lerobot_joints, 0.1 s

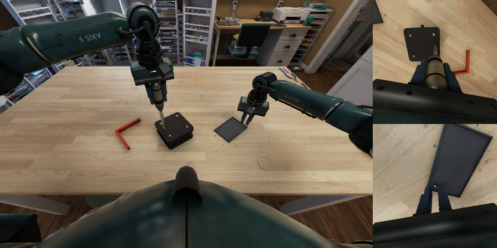R joints 71 43 -78 78 -103 86 -126, 537 -280 810, 0 0 -100, 36 93 0, 14. L joints 100 29 -88 93 -81 96 -94, 469 96 997, 0 -1 -100, -34 94 0, 33. Torso joints 345. Base. Head 0 48. Camera 108 0 1271, 67 0 -74, 0 -100 0
{"right_j1.pos": 71.0, "right_j2.pos": 43.5, "right_j3.pos": -78.3, "right_j4.pos": 77.8, "right_j5.pos": -103.1, "right_j6.pos": 85.6, "right_j7.pos": -125.6, "right_grip.pos": 12, "left_j1.pos": 100.0, "left_j2.pos": 28.6, "left_j3.pos": -87.8, "left_j4.pos": 93.4, "left_j5.pos": -80.6, "left_j6.pos": 96.2, "left_j7.pos": -94.4, "left_grip.pos": 30, "t1.pos": 344.7, "forward.pos": 0.0, "left.pos": 0.0, "turn_left.pos": 0.0, "pan.pos": 0.1, "tilt.pos": 48.1}

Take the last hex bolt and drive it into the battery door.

{"right_j1.pos": 71.0, "right_j2.pos": 43.5, "right_j3.pos": -78.3, "right_j4.pos": 77.8, "right_j5.pos": -103.1, "right_j6.pos": 85.4, "right_j7.pos": -125.9, "right_grip.pos": 12, "left_j1.pos": 100.0, "left_j2.pos": 28.6, "left_j3.pos": -87.8, "left_j4.pos": 93.5, "left_j5.pos": -80.6, "left_j6.pos": 96.2, "left_j7.pos": -94.3, "left_grip.pos": 0, "t1.pos": 344.7, "forward.pos": -0.1, "left.pos": 0.0, "turn_left.pos": 0.0, "pan.pos": 0.2, "tilt.pos": 48.1}
